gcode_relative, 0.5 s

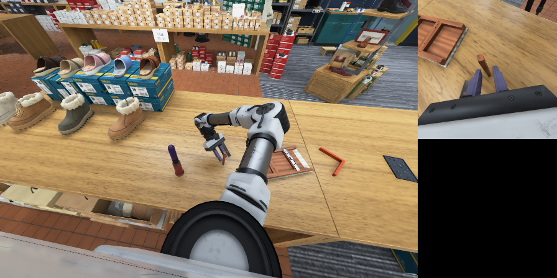R 659 4 63, -44 -55 -70, -79 61 1, 25. Base. Head 9 50. Camera 246 12 698, 64 10 -77, 16 -99 0

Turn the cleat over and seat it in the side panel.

G91 G1 X0.0 Y0.0 Z0.0 A0.0 B0.0 C0.0 S0.1
